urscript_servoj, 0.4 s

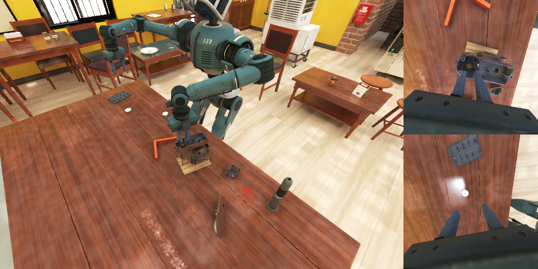R joints 105 62 -98 96 -82 95 116, 469 -341 277, 0 0 -100, -99 -14 0, 52. L joints 114 52 -124 93 -76 75 -70, 491 315 206, 0 1 -100, -97 25 1, 21. Torso joints 401. Base. Camera 806 777 766, -48 -53 -70, -74 67 1
servoj([1.8389, 1.0750, -1.7109, 1.6722, -1.4329, 1.6547, 2.0267]) # right
rq_move(134) # right
servoj([1.9812, 0.9057, -2.1635, 1.6157, -1.3283, 1.3119, -1.2226]) # left
rq_move(206) # left
set_torso([0.401])
set_base([0.000, 0.000, 0.0000])

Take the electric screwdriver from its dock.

servoj([1.8427, 1.0745, -1.7088, 1.6711, -1.4307, 1.6594, 2.0265]) # right
servoj([2.0484, 1.1071, -2.1327, 1.6382, -1.3752, 1.4376, -1.3677]) # left
rq_move(192) # left
set_torso([0.400])
